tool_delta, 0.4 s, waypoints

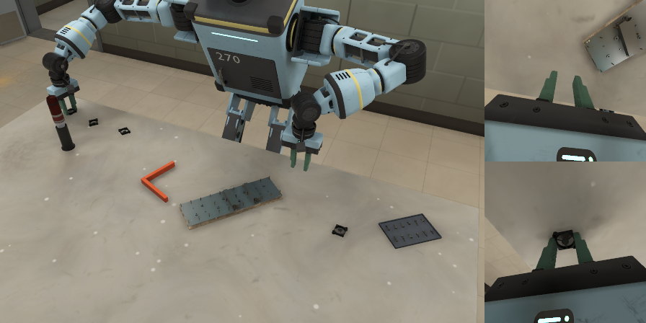R -715 908 1433, -1 100 0, -55 0 -83, 32. L 174 814 965, 1 100 0, -91 0 41, 30. Base. Camera 921, 0 64 77, 100 0 0

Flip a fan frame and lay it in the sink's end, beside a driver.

R500500480500500500468 L504514497491500487520
